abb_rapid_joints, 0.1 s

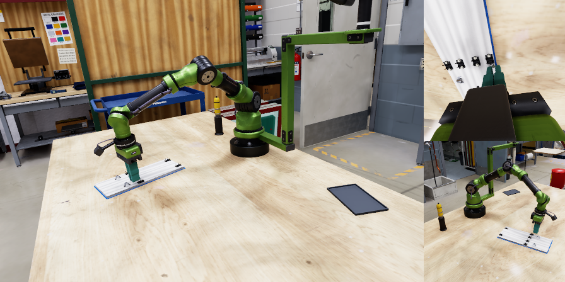R joints -30 55 -40 74 9 79 132, 508 60 41, -7 -5 -100, -26 97 -3, 6. Camera 621 1013 473, -38 -86 -33, -90 43 -8
MoveAbsJ [-30.4,54.9,-39.7,74.0,9.5,78.6,131.7], vmax, fine, tool0;
g_MoveTo 6.2;

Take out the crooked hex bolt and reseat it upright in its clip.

MoveAbsJ [-29.6,55.3,-39.6,73.9,9.8,78.1,131.1], vmax, fine, tool0;
g_MoveTo 0.3;
